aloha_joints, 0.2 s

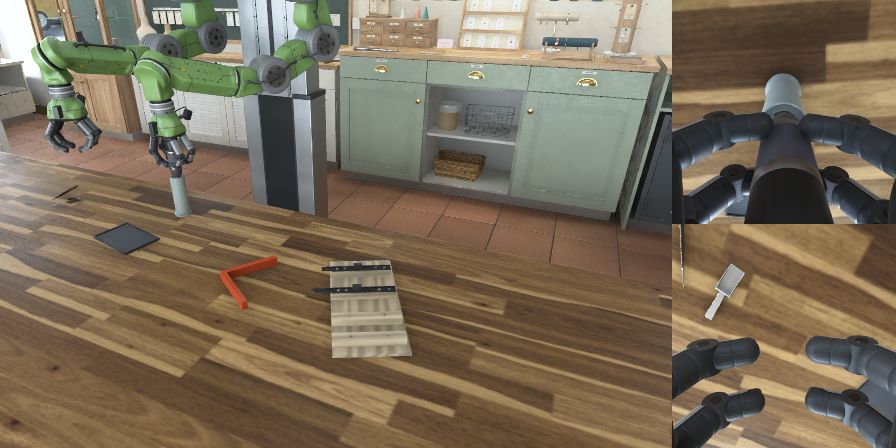R joints 14 -18 88 31 44 -125 -85, 494 -301 170, 0 -1 -100, -42 91 -1, 26, tips 18 -21 131, 18 21 131, -18 21 130, -18 -21 130. L joints -32 -16 69 51 51 -135 -12, 423 -22 140, -4 1 -100, 9 100 1, 13, tips 18 15 130, 18 -14 130, -18 -9 128, -18 10 129. Torso joints 761. Base. Camera 1337 903 589, -80 -39 -46, -43 90 -1
[-0.564, -0.282, 1.211, 0.887, 0.885, -2.350, -0.216, 0.10, 0.018, 0.015, 0.130, 0.018, -0.014, 0.130, -0.018, -0.009, 0.128, -0.018, 0.010, 0.129, 0.241, -0.318, 1.531, 0.545, 0.761, -2.183, -1.480, 0.21, 0.018, -0.021, 0.131, 0.018, 0.021, 0.131, -0.018, 0.021, 0.130, -0.018, -0.021, 0.130, 0.761, 0.000, 0.000, 0.000]

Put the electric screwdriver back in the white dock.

[-0.564, -0.278, 1.194, 0.891, 0.873, -2.332, -0.229, 0.00, 0.018, 0.010, 0.125, 0.018, -0.002, 0.123, -0.018, -0.005, 0.127, -0.018, 0.003, 0.125, 0.241, -0.317, 1.530, 0.545, 0.761, -2.183, -1.480, 0.21, 0.018, -0.021, 0.131, 0.018, 0.021, 0.130, -0.018, 0.021, 0.130, -0.018, -0.021, 0.130, 0.761, 0.000, 0.000, 0.000]
